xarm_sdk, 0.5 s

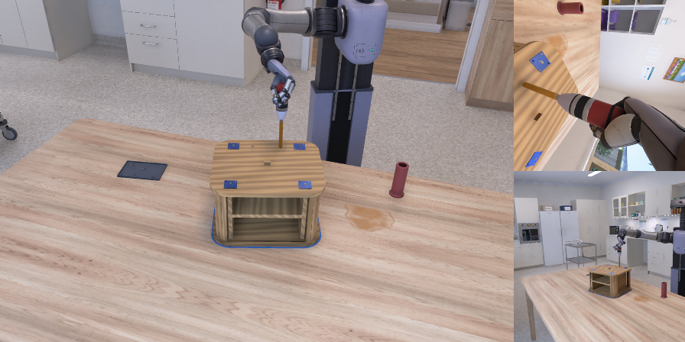R 621 -415 350, 61 -43 -67, 57 82 -1, 0, tips 15 43 99, 17 46 105, 5 39 101, -11 41 102. Base. Camera 1776 -608 912, -82 10 -56, 12 99 1
arm.set_servo_cartesian([620.5, -415.3, 350.1, -179.1, 47.9, 146.1])
arm.set_gripper_position(0)
arm.move_thumb(14.8, 43.1, 99.2)
arm.move_index(17.4, 46.0, 105.1)
arm.move_middle(4.5, 38.5, 100.6)
arm.move_ring(-10.6, 41.1, 102.4)
base.move(0.0, 0.0, 0.0)

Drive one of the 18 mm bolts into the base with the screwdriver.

arm.set_servo_cartesian([621.4, -416.2, 345.7, -178.7, 47.9, 146.4])
arm.move_thumb(24.6, 69.2, 80.5)
arm.move_index(16.3, 20.4, 90.3)
arm.move_middle(3.5, 36.8, 99.1)
base.move(-0.1, 0.2, 0.0)
